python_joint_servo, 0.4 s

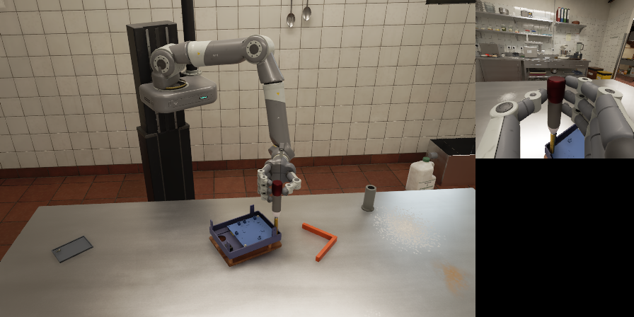R joints -39 74 -14 93 -128 90 -126, 725 57 213, 76 -65 2, -65 -76 0, 27, tips 0 -24 175, 30 26 178, 0 26 178, -30 24 177. Torso joints 878. Base. Camera 1544 -600 883, -75 47 -47, 53 84 -2
arm.servo_j([-0.680, 1.298, -0.238, 1.626, -2.236, 1.579, -2.202])
arm.gripper.move(0.027)
arm.move_thumb(0.000, -0.024, 0.175)
arm.move_index(0.030, 0.026, 0.178)
arm.move_middle(0.000, 0.026, 0.178)
arm.move_ring(-0.030, 0.024, 0.177)
torso.move(0.878)
base.move(0.000, 0.000, 0.000)

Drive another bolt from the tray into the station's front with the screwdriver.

arm.servo_j([-0.679, 1.304, -0.235, 1.621, -2.234, 1.576, -2.205])
arm.gripper.move(0.012)
arm.move_thumb(0.000, 0.004, 0.163)
arm.move_index(0.030, 0.011, 0.173)
arm.move_middle(0.000, 0.009, 0.173)
arm.move_ring(-0.030, 0.008, 0.172)
